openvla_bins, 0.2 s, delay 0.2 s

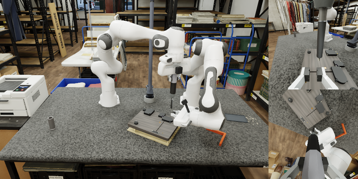R 231 -63 1153, 2 92 40, 92 -18 35, 32. L 245 149 1230, -85 -14 51, 53 -37 77, 13. Camera 879, 0 -90 -44

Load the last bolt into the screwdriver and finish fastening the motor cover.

133 136 158 128 128 128 71 153 122 123 115 150 116 43
